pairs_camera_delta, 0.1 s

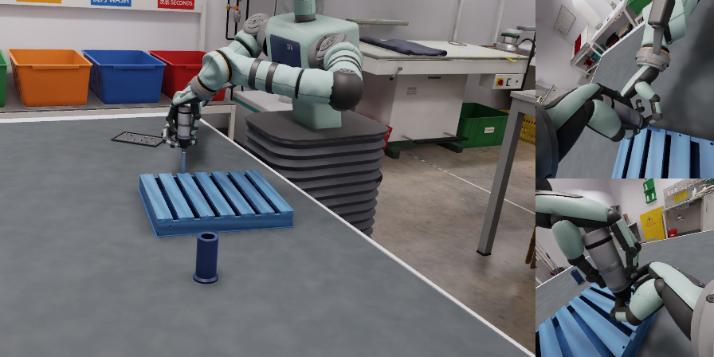R -206 -79 1476, 52 68 -53, -79 14 -60, 11, tips 15 23 90, 15 56 91, 6 38 53. L -208 -120 1467, -9 93 35, 92 21 -33, 26, tips 13 -18 104, 20 -56 105, 5 -57 106. Base. Camera 567, 9 -93 -35

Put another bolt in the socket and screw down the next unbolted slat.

R: position x=-3 y=-5 z=+4 rotation rx=+0.1 ry=+0.1 rz=+0.1 grip=+2 thumb thumb_x=+0 thumb_y=-2 thumb_z=+0 index index_x=+1 index_y=+0 index_z=+0 middle middle_x=+0 middle_y=+0 middle_z=+0 | L: position x=+1 y=+0 z=-1 rotation rx=-0.1 ry=+0.1 rz=-0.4 grip=-14 thumb thumb_x=+3 thumb_y=-25 thumb_z=-8 index index_x=-2 index_y=+13 index_z=-4 middle middle_x=-1 middle_y=+13 middle_z=-5 | base forward=+0 left=+0 turn_left=+0.0
